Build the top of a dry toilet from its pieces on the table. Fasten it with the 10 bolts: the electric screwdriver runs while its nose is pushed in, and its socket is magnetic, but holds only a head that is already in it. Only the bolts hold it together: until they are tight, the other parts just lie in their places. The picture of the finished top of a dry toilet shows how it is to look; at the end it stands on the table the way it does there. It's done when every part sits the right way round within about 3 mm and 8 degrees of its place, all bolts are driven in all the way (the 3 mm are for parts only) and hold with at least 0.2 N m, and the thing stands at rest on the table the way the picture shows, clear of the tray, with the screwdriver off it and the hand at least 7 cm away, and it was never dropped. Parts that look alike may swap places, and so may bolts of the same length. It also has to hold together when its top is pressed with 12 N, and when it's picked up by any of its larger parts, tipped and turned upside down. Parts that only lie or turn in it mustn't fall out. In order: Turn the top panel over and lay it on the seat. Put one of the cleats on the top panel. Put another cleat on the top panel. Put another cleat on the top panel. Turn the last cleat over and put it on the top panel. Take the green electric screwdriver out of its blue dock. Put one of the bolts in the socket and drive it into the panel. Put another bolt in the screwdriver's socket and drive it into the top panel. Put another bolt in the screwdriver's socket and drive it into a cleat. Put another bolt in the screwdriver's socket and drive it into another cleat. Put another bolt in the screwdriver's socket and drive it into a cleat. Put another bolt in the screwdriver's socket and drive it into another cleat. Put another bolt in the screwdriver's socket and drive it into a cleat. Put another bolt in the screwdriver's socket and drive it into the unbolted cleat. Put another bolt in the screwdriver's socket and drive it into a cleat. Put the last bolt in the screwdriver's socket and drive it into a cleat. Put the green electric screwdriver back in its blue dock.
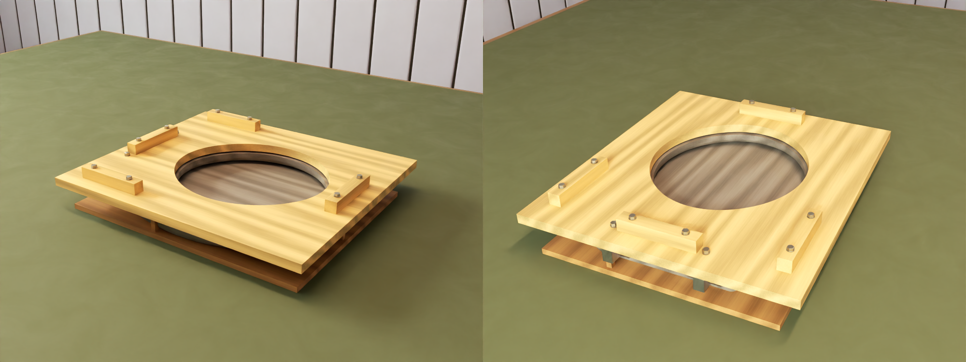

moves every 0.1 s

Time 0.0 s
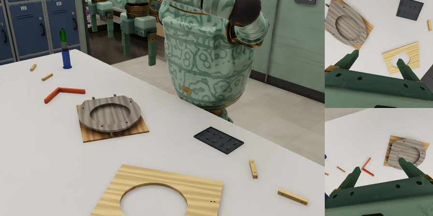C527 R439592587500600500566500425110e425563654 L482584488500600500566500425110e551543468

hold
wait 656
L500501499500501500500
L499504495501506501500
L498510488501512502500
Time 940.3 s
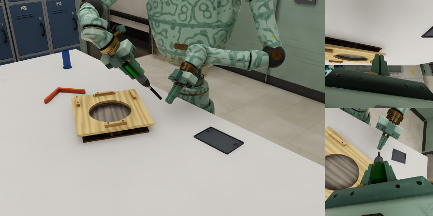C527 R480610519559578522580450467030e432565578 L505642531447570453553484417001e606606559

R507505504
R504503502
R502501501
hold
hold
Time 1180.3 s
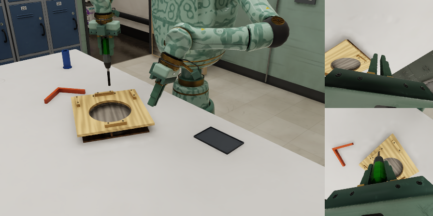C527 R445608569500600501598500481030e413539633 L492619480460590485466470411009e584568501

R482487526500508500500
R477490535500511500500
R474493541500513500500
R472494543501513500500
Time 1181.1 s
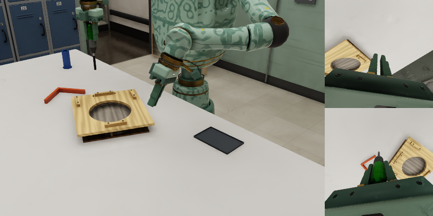C527 R425601600500600500586500448030e408534670 L492619480460590485466470411009e584568501

R470494544501513500500
R471494543501513500500
R471495542501514501500
R471495543501514501500
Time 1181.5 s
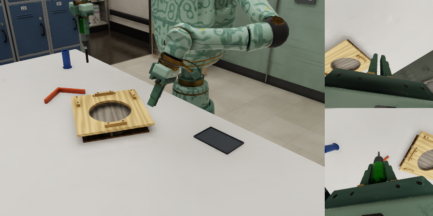C527 R414599616500600500576500435030e412534690 L492619480460590485466470411009e584568501

R470495543500514500500
R470495543500514500500
R470495543501514500500
R470495542501513500500
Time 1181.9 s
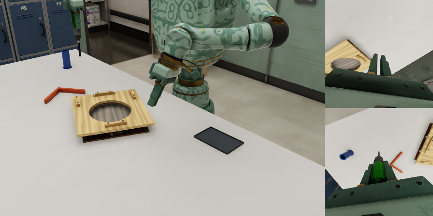C527 R400597636500600501559500419030e420535705 L492619480460590485466470411009e584568501

R471495542500513500500
R471494542500514501500
R471494543501514501500
R471495543501513500500
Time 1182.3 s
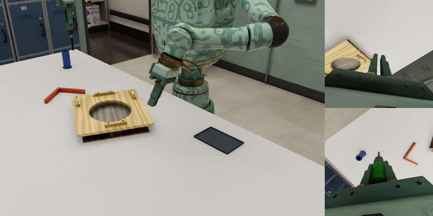C527 R390595651500600500545500411030e427537714 L492619480460590485466470411009e584568501

R471496543501513500500
R471495542500514501500
R474498538500513501500
R477503533500510501500
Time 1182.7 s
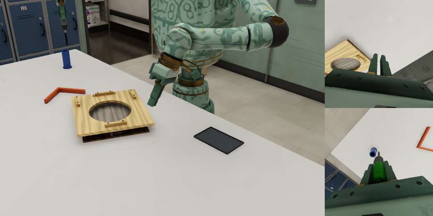C527 R377594670501600500525500403030e431537718 L492619480460590485466470411009e584568501

R483509523501507500500
R490514514501505500500
R495515506
R499511502
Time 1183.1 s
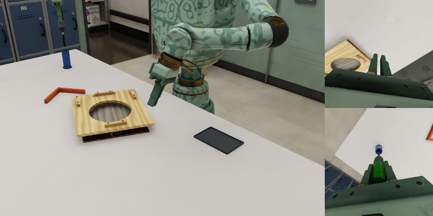C527 R372600677501600501517501402030e431537718 L492619480460590485466470411009e584568501

R501506500
R501502500
hold
hold
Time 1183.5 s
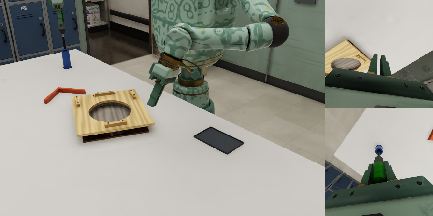C527 R372602677501600501517501402030e431538718 L492619480460590485466470411009e584568501

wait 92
R501500500
R501502500
R501507500
R501512501
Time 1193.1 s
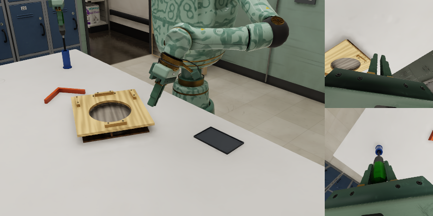C527 R372604677501600501517501402030e431538718 L492619480460590485466470411009e584568501

R501518501
R501522501
R501526501
R501528501
